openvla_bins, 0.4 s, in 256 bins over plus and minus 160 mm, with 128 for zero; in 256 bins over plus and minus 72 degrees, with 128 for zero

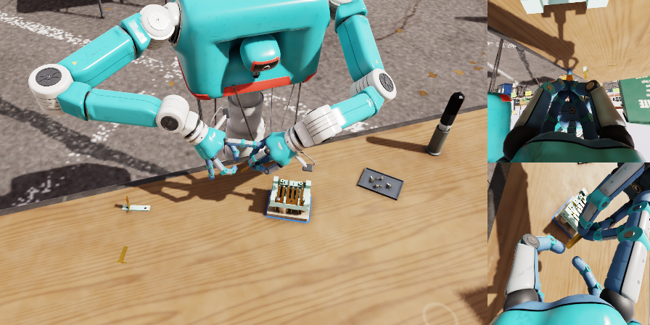R -17 5 1083, 70 56 45, -13 72 -68, 19, tips 0 -16 111, 96 0 109, 0 17 111, -92 0 112. L 25 3 1071, -70 41 58, 34 91 -24, 0, tips 0 6 122, 5 0 123, 0 -6 122, -5 0 122. Base. Camera 922, 1 -69 -72

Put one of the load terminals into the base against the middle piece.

92 123 111 137 130 138 39 128 128 128 128 128 128 128 128 128 129 128 129 128 128 128 128 128 128 0 128 128 128 127 128 127 128 128 128 128 128 128 128 128 128
